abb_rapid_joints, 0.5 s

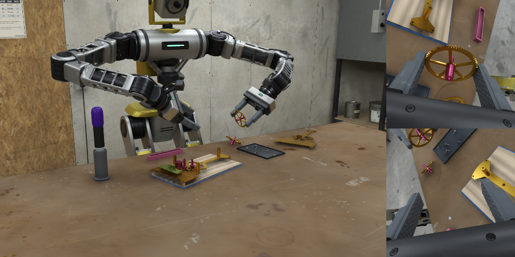R joints 74 55 -89 96 -45 51 -46, 447 -103 149, -3 84 -55, 89 -23 -40, 78. L joints 62 56 -77 102 -58 50 -43, 426 103 123, -1 -81 -58, -91 -23 34, 64. Torso joints 373. Base. Camera 1568 -701 450, -85 46 -25, 47 88 -1
T_ROB_R: MoveAbsJ [74.5,54.7,-88.7,96.3,-44.9,51.2,-46.4], vmax, fine, tool0;
T_ROB_R: g_MoveTo 77.9;
T_ROB_L: MoveAbsJ [62.3,56.4,-77.3,101.8,-57.7,50.4,-42.6], vmax, fine, tool0;
T_ROB_L: g_MoveTo 63.9;
Set_torso [373.5];
Set_base [0.0,0.0,0.0];

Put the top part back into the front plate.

T_ROB_R: MoveAbsJ [50.9,54.3,-73.3,100.5,-19.5,46.2,-72.0], vmax, fine, tool0;
T_ROB_L: MoveAbsJ [45.9,49.2,-66.2,101.6,-34.7,43.3,-60.9], vmax, fine, tool0;
T_ROB_L: g_MoveTo 53.9;
Set_base [0.0,-0.1,0.0];
